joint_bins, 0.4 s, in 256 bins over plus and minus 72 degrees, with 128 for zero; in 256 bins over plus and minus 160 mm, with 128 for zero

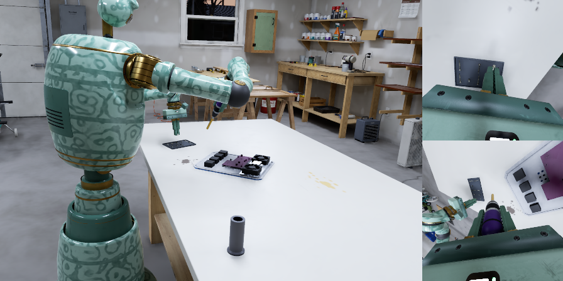R joints 77 53 -60 100 130 -98 -102, 506 -202 248, 4 50 -86, -7 -86 -50, 32. L joints 59 18 -61 91 96 -114 171, 478 41 79, -2 -19 -98, -96 28 -3, 2. Torso joints 307. Base. Camera -716 -1223 557, 72 63 -28, 66 -75 4

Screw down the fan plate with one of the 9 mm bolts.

128 128 128 128 128 128 128 0 121 133 133 143 131 156 124 0 128 128 128 128
